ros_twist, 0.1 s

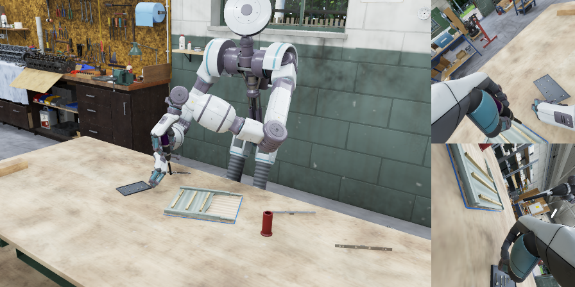R 682 -148 786, 53 -23 -82, 63 76 19, 0, tips 24 50 133, 28 66 135, 9 55 83. L 701 -29 1008, -20 5 -98, -96 20 21, 23, tips 21 -30 152, 34 -73 154, 9 -75 154. Base. Camera 1916 1054 1608, -78 -53 -33, -56 82 3

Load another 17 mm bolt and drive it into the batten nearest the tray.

right_twist: {linear: {x: -0.013, y: 0.099, z: -0.006}, angular: {x: -0.43, y: -0.56, z: 0.66}}
right_gripper: {position: 0.000}
right_thumb: {thumb_x: 0.000, thumb_y: 0.000, thumb_z: 0.000}
right_index: {index_x: 0.000, index_y: 0.000, index_z: 0.000}
right_middle: {middle_x: 0.000, middle_y: 0.000, middle_z: 0.000}
left_twist: {linear: {x: 0.092, y: -0.132, z: -0.072}, angular: {x: 0.12, y: 0.49, z: -0.05}}
left_gripper: {position: 0.008}
left_thumb: {thumb_x: 0.000, thumb_y: 0.000, thumb_z: 0.000}
left_index: {index_x: 0.000, index_y: 0.000, index_z: 0.000}
left_middle: {middle_x: 0.000, middle_y: 0.000, middle_z: 0.000}
cmd_vel: {linear: {x: 0.000, y: 0.000}, angular: {z: 0.00}}
